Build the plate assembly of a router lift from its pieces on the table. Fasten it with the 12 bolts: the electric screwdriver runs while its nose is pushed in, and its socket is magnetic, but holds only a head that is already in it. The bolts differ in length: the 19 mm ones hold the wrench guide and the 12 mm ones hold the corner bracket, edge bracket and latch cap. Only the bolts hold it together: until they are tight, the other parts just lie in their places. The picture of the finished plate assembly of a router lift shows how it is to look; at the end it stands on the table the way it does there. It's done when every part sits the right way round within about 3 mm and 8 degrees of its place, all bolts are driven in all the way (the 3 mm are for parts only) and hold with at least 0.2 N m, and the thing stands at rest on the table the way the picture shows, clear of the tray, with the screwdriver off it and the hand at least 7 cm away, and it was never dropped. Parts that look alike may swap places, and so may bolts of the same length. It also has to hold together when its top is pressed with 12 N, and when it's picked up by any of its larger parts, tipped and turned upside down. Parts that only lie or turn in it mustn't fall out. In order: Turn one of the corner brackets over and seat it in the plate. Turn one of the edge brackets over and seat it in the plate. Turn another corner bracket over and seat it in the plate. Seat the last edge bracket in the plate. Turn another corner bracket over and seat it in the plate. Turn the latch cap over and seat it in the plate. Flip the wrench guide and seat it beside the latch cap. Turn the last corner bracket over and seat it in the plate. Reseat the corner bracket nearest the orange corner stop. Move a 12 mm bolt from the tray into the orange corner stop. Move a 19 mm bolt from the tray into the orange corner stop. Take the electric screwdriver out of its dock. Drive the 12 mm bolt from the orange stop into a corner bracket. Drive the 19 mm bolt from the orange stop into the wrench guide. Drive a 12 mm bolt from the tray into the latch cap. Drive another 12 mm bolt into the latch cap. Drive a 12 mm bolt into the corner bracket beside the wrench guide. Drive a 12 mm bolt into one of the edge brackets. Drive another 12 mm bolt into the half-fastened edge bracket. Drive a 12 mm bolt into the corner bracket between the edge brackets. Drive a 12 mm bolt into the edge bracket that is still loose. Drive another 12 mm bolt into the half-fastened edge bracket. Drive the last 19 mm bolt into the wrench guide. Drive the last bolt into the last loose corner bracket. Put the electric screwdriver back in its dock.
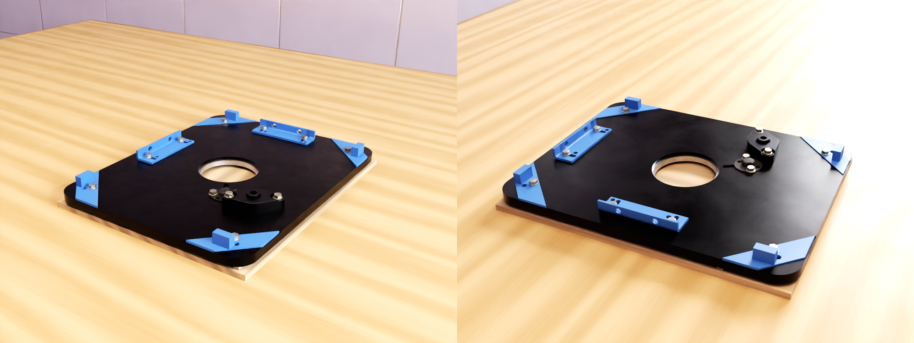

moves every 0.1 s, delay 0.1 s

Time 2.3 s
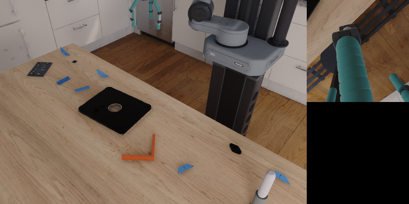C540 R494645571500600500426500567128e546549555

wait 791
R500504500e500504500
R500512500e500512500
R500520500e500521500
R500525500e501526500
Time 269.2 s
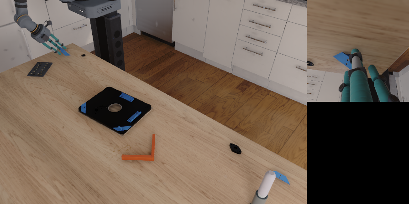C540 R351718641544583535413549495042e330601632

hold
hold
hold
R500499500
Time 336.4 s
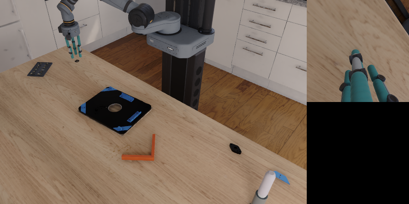C540 R382714618500600501567499574036e426606599

R498513499e498512499
R498515499
R499513500
R500509500500500501500
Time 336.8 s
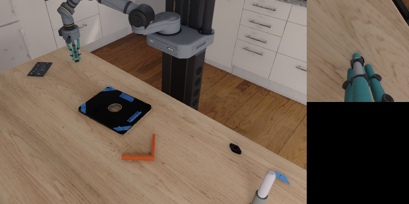C540 R381721618500600501567499574024e425612599

R500506501
hold
R500501500
hold
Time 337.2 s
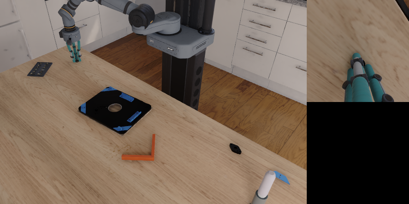C540 R381722618500600501567500574024e425612600

R500500500500500500485
hold
hold
hold
R500498500500500500497
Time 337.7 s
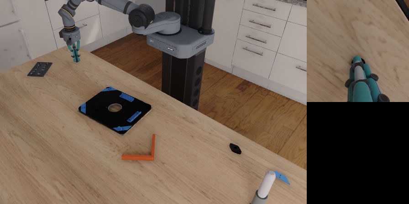C540 R381722618500600501567500574011e425612600

R500495500500500500497
R500489500
R500483500
R500481499
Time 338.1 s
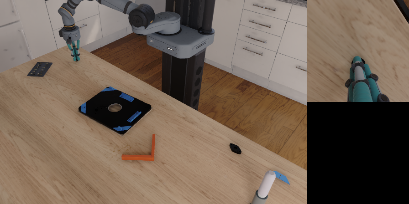C540 R381719618499600501567500574011e426609599

R500483499
R500488499
hold
hold
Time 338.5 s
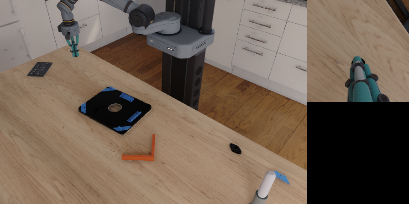C540 R381712618499600501567500574011e427606598

hold
hold
hold
hold
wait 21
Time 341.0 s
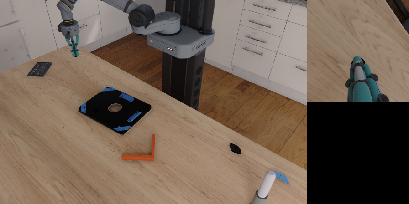C540 R381713618500600501567500574011e427606599

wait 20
R502500496
R505500489500501500500
R510500478500502500500
R515500469500503500500
R520499461500504500500
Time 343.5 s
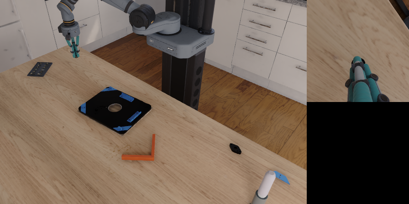C540 R384713611499600500569500572011e430603592

R523499456500504500500
R524499453500504499500
R524500452500504499500
R524500452500504499500
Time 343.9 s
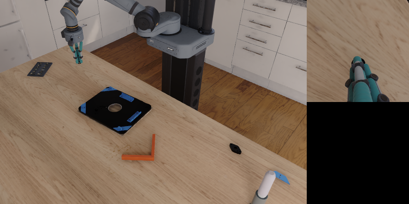C540 R394712592499600500573500568011e437598579

R524499452500504499500
R524499452500504500500
R524499451500504500500
R524499451500504499500
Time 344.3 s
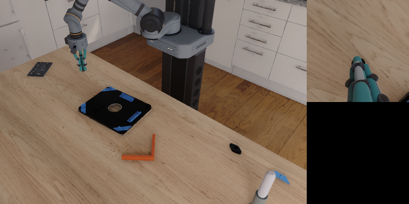C540 R404712571499600501577500563011e445594564

R523499452500504499500
R523501452499504499500
R524501453499504499500
R524500453499504500500
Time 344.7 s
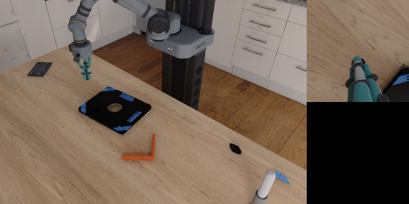C540 R414712551500600500581500559011e452593551

R525499453500504500500
R524499453500503500500
R524499452499503499500
R523500454499504499500
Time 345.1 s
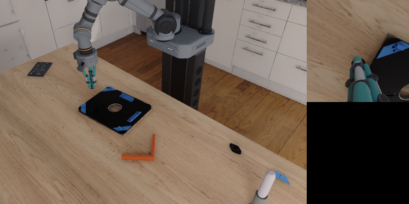C540 R424712530499600500584500554011e461592538

R522502454500504500500e521506472
R522502456500504500500
R521502460499504500500
R516504469499503500500
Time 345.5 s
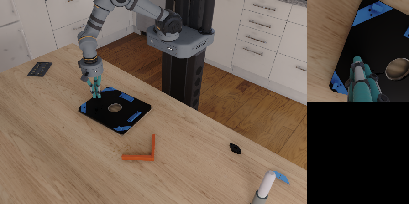C540 R434712511500600501587500549011e469594527

R511505478
R506504488
R504504495
hold
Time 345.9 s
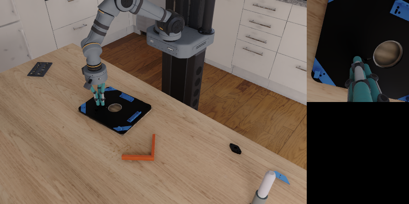C540 R438714503500600500588500547011e471596523

hold
hold
R499500500500501500500
hold
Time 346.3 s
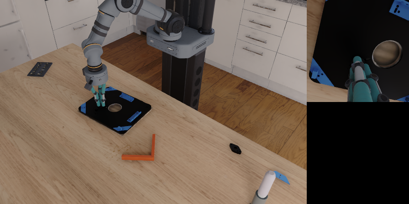C540 R438715502500600500588500547011e471596523

R500500500
hold
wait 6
R501501500
R502503500
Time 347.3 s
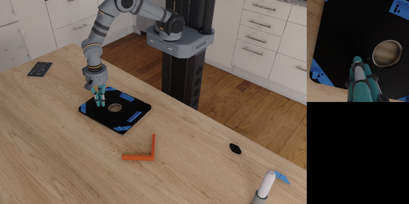C540 R438715502500600500589500546011e471596523

R502504500
R500504500
R500503500
R500502500
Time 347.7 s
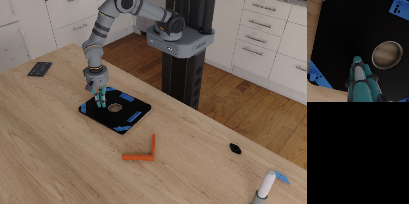C540 R439716502500600500589500546011e471597523

R500502500
R500502500
hold
R500501500
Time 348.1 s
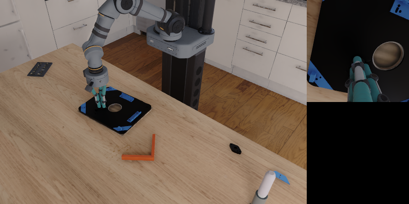C540 R439717502500600500589500546011e470598522

hold
R500502500
hold
hold
R500500500
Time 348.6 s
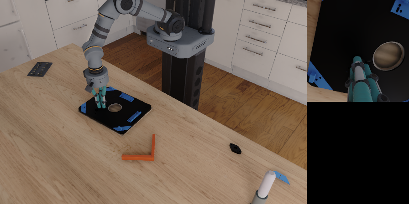C540 R439717502500600500589500546011e470598522

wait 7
R499501499
R500501498
R501502498
R502502498
R503502499
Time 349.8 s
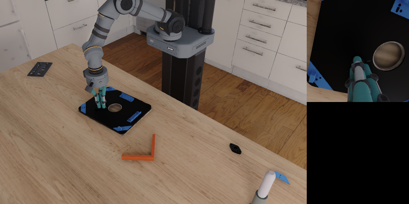C540 R439717502500600500589500546011e470598522

R504502500
R503502502500500499500
R502502502
R500502503
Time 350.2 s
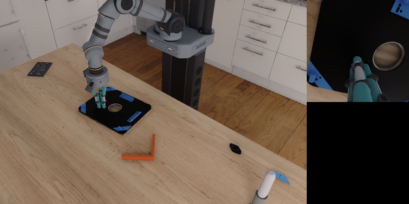C540 R439717502499600500589501546011e470598522

R499502502
R498503501
R498503500
R499503499
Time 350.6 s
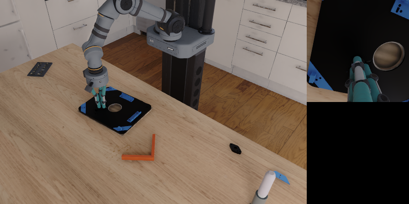C540 R438718502500600500589500546011e470598522

R500503499
R501503499
R501503500
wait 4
R501503500500500500513
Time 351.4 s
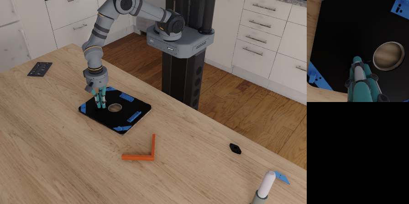C540 R438718502500600500589500546011e470598522

hold
hold
hold
hold
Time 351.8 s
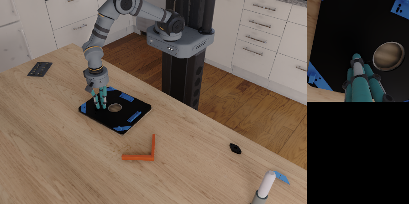C540 R439718502500600500589500546023e470598522

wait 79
R501501500
R501499501
R501495501
R502490500
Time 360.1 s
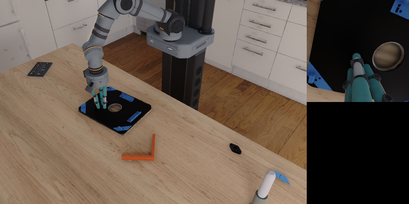C540 R439717502500600500589500546024e471597523

R507486498500497500500
R514486495500494500500
R525488491500491500530
R535489486501487500500
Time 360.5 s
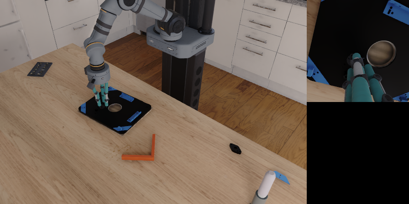C540 R443712501500600499586501551024e477592522

R543491484501484500500
R549493483500482499500
R551495482500482499500
R550495481500481500500
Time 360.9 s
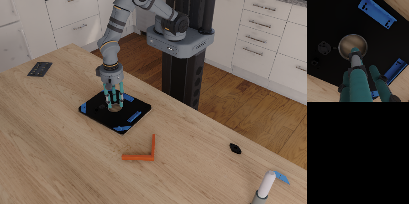C540 R462708494500600500571500570054e491587518

R548496481500481500500
R548498481500481499500
R549499482501482499500
R550500483500482500500
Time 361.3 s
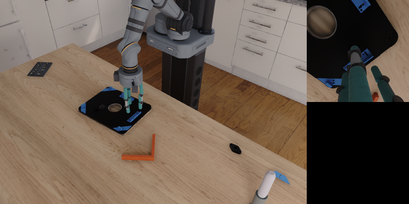C540 R483707486500600500548500587054e505586514

R550500482500481500500
R550499482500481499500
R550499481500482499500
R550500480500482500500
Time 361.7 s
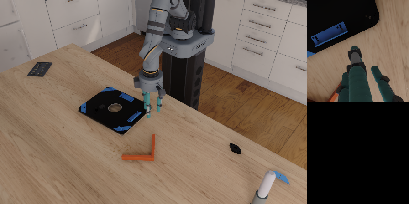C540 R504706478500600500522500597054e520586510

R551501481500481500500
R551502482499481499500
R549503482499482499500
R549504482500482499500
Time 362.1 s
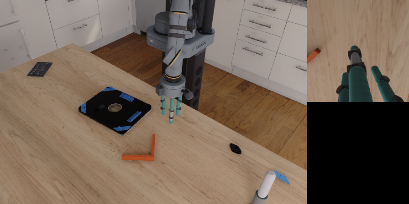C540 R526707470500600500495500600054e534588506

R549505481500481500500
R548506481499481500500
R549507482499482499500
R549508483500482499500
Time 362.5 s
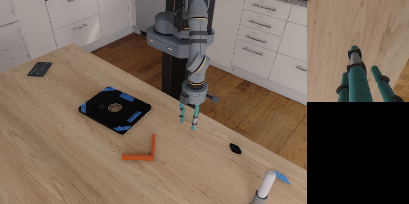C540 R547709461499600500467499594054e547594502

R546508483500483499500
R540507484499485499500
R531505488499488499500
R522503491499492499500
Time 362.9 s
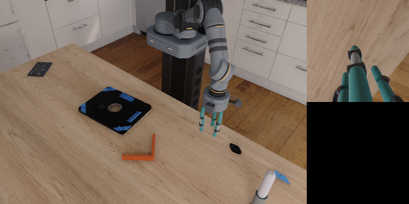C540 R566712454499600500445499584054e557602499

R513501494499496499500
hold
hold
R500500500500500500500
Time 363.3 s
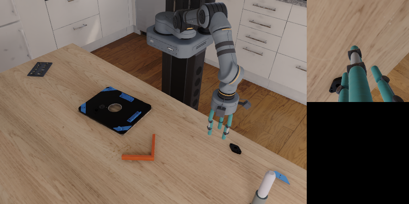C540 R571713452499600500441500581054e558604498

R500500500
hold
hold
B500505500
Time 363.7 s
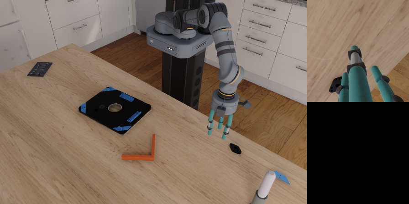C540 R571713452499600500441500580054e558604498

B500518500
B500534501
B500546501
B500550501
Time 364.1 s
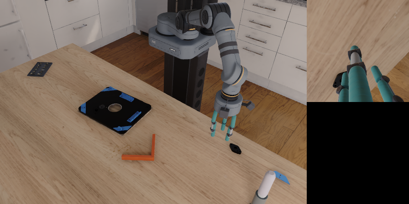C540 R575712448500600500441500581054e564604493

B500544501
B500532501
B500514500
hold
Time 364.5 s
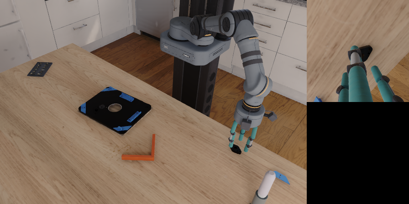C540 R591713434499600500440499580054e579604480

hold
hold
hold
hold
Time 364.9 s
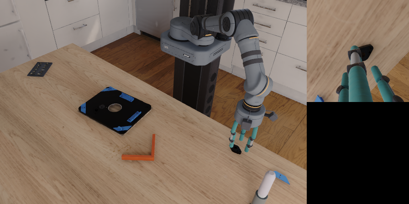C540 R590713435500600500441500580054e578604481

hold
hold
hold
hold
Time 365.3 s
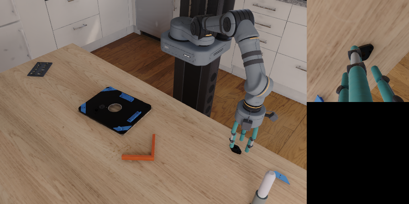C540 R590713435499600500440500580054e578604481

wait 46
R500501500
R500505501500501500500
R500509501500502500500
R500513500500502500500
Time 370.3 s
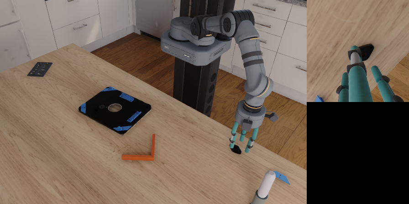C540 R590714435499600500441500581054e578605480

R500514500500502500500
R499513501
R500510501
R500507501
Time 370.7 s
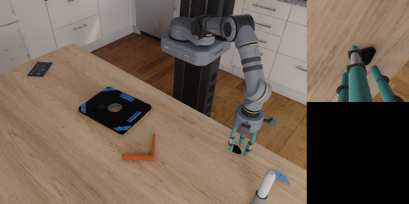C540 R590720435499600500443499582054e579609479

R500504500
hold
hold
R500500500500500500483
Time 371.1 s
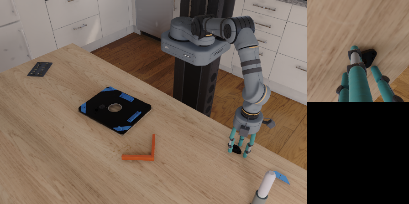C540 R590721435499600500443500582054e579609478

hold
hold
hold
hold
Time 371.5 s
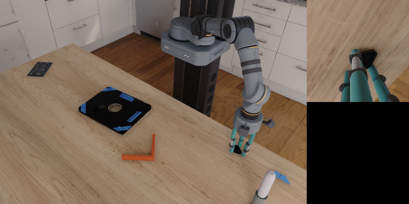C540 R590721435499600500443500582040e579609478

R501499500
R501498499
R500496499500500500507
R500496500
